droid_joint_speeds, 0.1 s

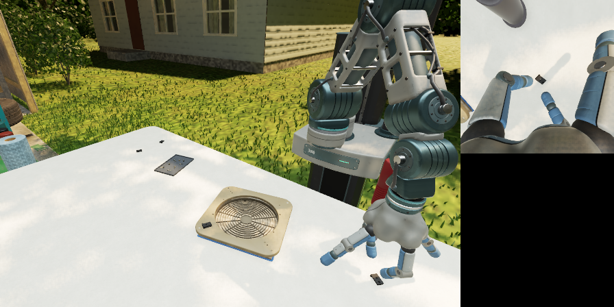R joints -13 -35 27 125 0 28 3, 433 271 57, -1 0 -100, 70 71 -1, 30, tips 0 -24 158, 123 0 138, 0 25 158, -124 0 138. Torso joints 583. Base. Camera 928 265 523, -67 -58 -47, -65 76 0

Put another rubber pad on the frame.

[-0.02, 0.01, 0.31, -0.14, 0.00, -0.17, -0.16, 0.81, 0.000, 0.000, 0.000, 0.000, 0.000, 0.000, 0.000, 0.000, 0.000, 0.000, 0.000, 0.000, 0.000, 0.000, 0.000, 0.00]
